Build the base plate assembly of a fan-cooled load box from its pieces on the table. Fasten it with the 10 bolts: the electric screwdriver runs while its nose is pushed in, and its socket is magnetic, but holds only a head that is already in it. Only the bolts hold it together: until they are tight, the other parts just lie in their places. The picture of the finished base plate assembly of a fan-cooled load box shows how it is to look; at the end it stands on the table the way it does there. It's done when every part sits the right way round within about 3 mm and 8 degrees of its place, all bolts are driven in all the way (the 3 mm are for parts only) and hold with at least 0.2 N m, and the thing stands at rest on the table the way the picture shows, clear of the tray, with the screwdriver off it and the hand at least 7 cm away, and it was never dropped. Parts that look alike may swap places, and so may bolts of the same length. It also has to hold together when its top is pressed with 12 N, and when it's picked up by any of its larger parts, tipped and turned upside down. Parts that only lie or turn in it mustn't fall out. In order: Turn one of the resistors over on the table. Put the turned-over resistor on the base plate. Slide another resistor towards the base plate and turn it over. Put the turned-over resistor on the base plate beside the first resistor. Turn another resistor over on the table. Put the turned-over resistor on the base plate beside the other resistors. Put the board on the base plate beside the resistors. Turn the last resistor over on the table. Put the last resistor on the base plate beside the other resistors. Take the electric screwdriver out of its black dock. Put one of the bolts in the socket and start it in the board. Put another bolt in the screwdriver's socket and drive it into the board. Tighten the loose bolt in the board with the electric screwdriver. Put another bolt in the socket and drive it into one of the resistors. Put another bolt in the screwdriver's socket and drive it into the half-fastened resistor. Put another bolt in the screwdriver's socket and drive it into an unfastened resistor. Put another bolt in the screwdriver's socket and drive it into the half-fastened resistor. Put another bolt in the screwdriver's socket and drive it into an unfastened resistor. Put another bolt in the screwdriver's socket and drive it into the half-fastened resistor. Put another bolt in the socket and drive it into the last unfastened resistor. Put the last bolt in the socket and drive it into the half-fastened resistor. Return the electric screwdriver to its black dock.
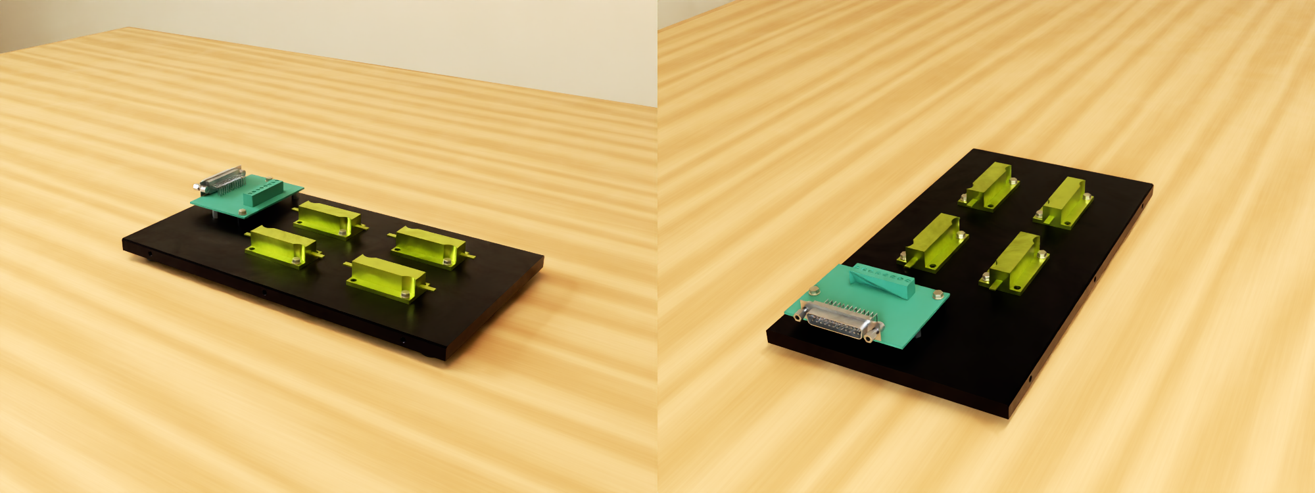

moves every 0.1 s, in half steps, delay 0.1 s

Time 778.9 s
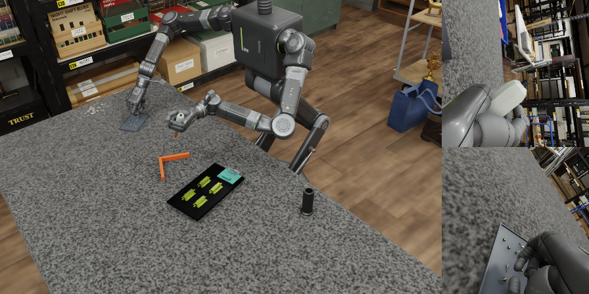C538 R386781684487599503449496414001t517535606i518559608m507543574r490540566l478539559e431702771 L435724589405470489503458591000t535436602i520461566m505462566r491466562l478468559e551745594

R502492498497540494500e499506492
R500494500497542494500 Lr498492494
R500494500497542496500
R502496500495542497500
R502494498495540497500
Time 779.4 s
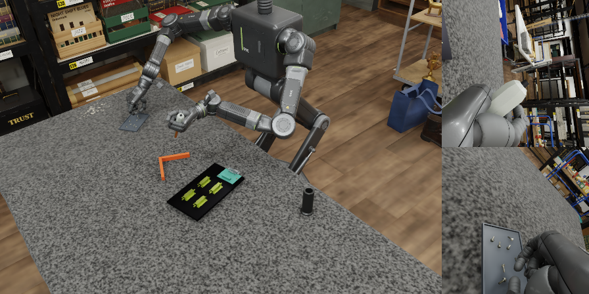C538 R386780684493600503422496437001t517535606i518559608m507543574r490540566l478539559e431705769 L435724589405470489503458591000t535436602i520461566m505462566r490466562l478468559e551745594

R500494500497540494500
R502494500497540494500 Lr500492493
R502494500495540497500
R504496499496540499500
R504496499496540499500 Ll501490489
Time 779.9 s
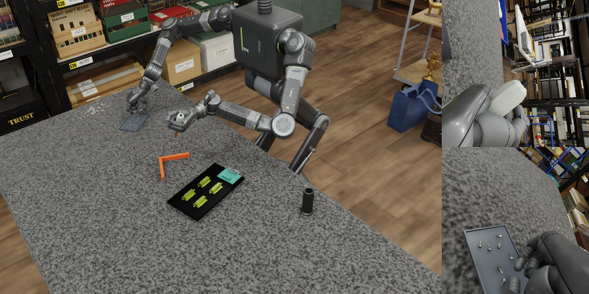C538 R386779684497600501405498469001t517535606i518559608m507543574r490540566l478539559e430708766 L435724589405470489503458591000t535436602i520461566m505462566r491466562l478468559e551745594

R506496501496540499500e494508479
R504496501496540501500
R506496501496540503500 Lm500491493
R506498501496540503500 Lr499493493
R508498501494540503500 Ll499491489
